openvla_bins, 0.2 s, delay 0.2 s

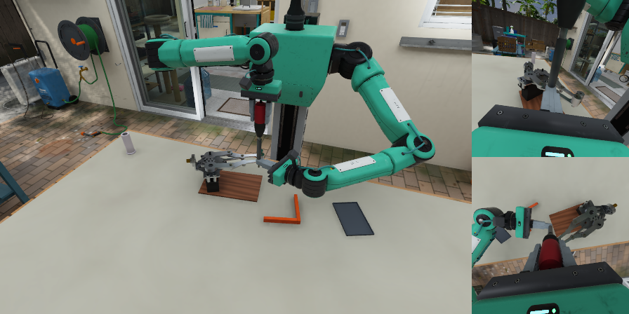R 76 -123 790, 3 80 60, -93 -21 31, 37. L 86 17 892, -73 -30 61, 67 -47 58, 0. Base. Camera 1510, -3 -79 -61

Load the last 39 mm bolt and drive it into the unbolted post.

128 128 128 128 128 128 0 128 128 128 128 128 128 0 128 128 128
